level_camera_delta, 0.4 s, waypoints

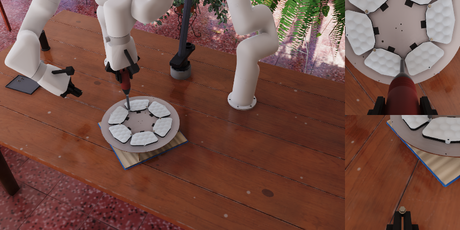R -402 903 1052, 70 71 10, -3 16 -99, 2. L -182 768 993, 0 100 0, -83 0 -56, 36. Camera 1015, 0 70 71, 100 0 0

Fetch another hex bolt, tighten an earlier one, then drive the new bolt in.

R576495460485493471498 L500505500500500500464
